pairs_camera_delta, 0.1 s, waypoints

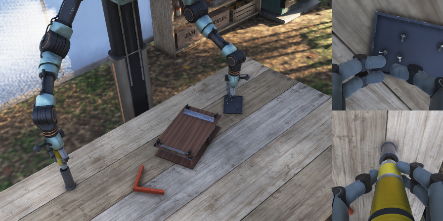R -423 199 1537, 9 77 63, -73 -38 57, 23, tips 0 -20 145, 12 19 146, -12 22 146. L 339 -79 2003, 0 73 68, -2 68 -73, 6, tips 0 12 129, 12 -11 131, -12 -11 131. Base. Camera 2012, -8 -77 -63

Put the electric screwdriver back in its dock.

R: position x=+1 y=+4 z=+3 rotation rx=-0.2 ry=+0.4 rz=+0.1 grip=-14 thumb thumb_x=+0 thumb_y=+25 thumb_z=-12 index index_x=+0 index_y=-20 index_z=-8 middle middle_x=+0 middle_y=-21 middle_z=-8 | L: position x=+0 y=-1 z=+0 rotation rx=+0.0 ry=-0.1 rz=+0.1 grip=-1 thumb thumb_x=+0 thumb_y=+0 thumb_z=+0 index index_x=+0 index_y=+0 index_z=+0 middle middle_x=+0 middle_y=+0 middle_z=+0 | base forward=+1 left=+0 turn_left=+0.0
